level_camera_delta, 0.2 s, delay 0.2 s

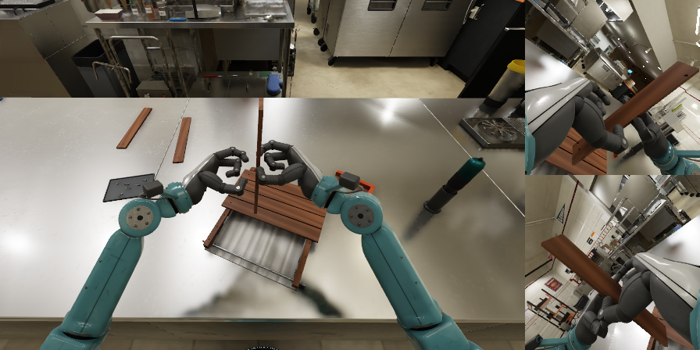R -17 316 321, -100 -4 0, 0 0 100, 21, tips 16 22 107, 17 69 108, 6 45 63. L -27 341 320, 100 0 0, 0 0 -100, 30, tips 16 -16 107, 16 -78 108, 6 -44 74. Base. Head 0 48. Camera 591, 0 74 67, 100 0 0

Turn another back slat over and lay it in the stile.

R502510498511489496484t501509497i502489496m500500500 L439492514507493520500t500500500i500500500m500500500 B500500500
